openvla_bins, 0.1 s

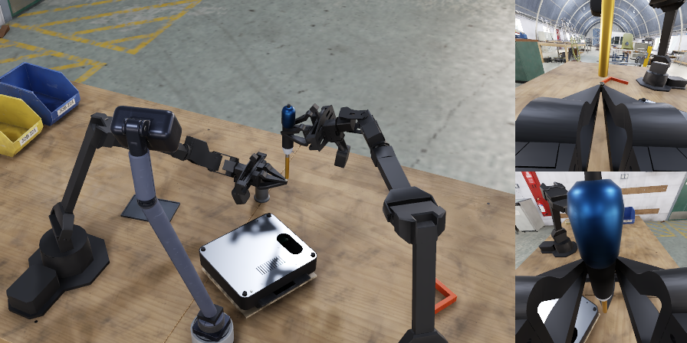R 74 -102 1614, -88 7 47, 35 -59 73, 29. L 67 28 1724, 92 28 -28, -39 58 -72, 2. Camera 1282, -2 -78 -63

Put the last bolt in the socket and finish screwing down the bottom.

128 128 128 128 128 128 93 128 129 127 128 128 129 0
